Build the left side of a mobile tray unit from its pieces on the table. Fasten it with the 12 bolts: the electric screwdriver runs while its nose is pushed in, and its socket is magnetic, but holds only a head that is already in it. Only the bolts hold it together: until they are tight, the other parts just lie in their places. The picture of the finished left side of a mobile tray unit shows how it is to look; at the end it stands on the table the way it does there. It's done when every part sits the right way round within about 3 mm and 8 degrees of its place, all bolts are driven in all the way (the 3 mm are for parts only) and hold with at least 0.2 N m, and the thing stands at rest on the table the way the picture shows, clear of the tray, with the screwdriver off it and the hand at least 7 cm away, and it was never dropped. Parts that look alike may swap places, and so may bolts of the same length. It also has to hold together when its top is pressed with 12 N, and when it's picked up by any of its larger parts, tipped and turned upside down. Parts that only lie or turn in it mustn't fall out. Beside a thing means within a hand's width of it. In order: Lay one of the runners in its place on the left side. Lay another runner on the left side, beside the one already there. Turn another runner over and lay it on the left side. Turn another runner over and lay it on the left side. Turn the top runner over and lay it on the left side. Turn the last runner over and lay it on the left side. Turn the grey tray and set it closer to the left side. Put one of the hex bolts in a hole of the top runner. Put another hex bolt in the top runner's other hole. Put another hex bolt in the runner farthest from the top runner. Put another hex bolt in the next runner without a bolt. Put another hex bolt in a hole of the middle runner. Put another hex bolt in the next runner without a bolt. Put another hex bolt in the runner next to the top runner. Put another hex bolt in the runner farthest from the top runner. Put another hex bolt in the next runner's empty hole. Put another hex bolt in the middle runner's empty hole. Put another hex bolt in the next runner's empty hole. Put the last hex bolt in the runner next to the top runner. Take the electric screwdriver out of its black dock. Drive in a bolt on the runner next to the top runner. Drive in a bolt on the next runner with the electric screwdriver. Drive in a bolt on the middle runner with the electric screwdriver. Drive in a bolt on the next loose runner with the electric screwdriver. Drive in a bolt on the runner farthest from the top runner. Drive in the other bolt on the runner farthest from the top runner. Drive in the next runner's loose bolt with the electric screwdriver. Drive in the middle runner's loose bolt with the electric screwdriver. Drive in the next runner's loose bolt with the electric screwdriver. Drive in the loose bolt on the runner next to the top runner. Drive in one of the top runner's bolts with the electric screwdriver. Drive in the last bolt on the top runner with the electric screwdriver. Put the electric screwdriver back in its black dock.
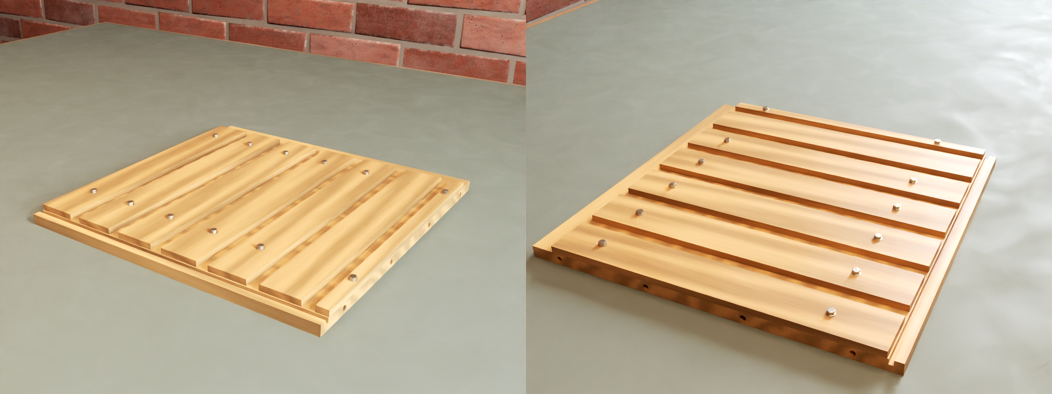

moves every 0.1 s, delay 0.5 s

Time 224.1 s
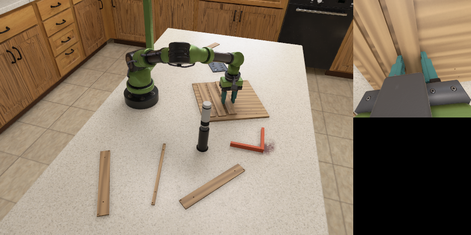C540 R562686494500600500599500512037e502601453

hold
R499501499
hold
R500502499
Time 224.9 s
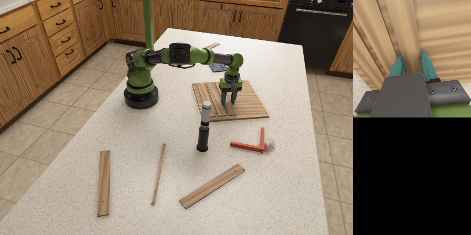C540 R562687493501600500599499512037e502601452

hold
hold
hold
hold
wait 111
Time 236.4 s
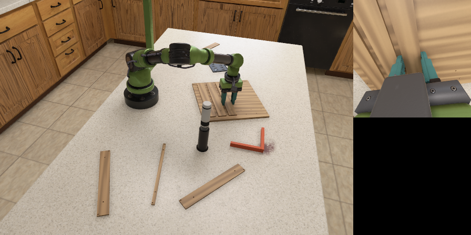C540 R562687493501600500599500512037e502601453

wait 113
R500501500500500500514
R500501500500500500503
hold
R500501504
R499500509
R498498514e505502503
R499497516
R499496518
R498495518
R498494514
R499493507
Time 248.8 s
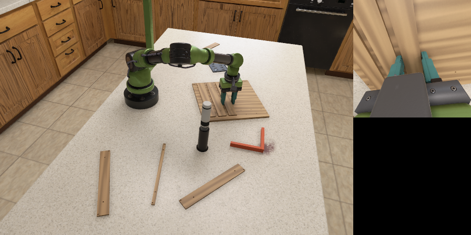C540 R562687496500600500599500512040e503602453

R500489501
R499485496500501500505
R498485486500504500500
R498486475500506500510e483494490
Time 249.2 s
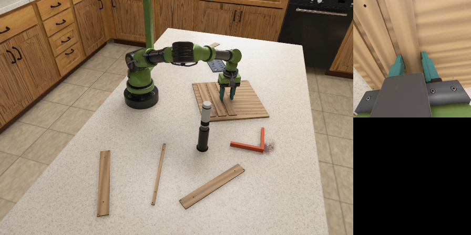C540 R561685503501600500599500512040e505600456

R499489462500508500500
R499492451500510501506
R500494447500510501500e478499485
R501495447500510500500
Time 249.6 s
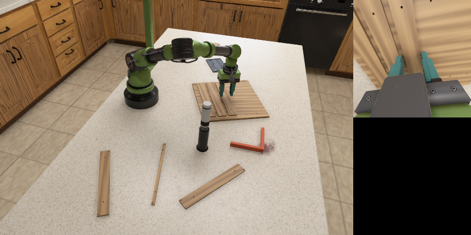C540 R561680503501600500599499511040e502597456

R503495448500511500500
R506495447500512500500e490504492
R508496446500512500500
R507498445500512500500
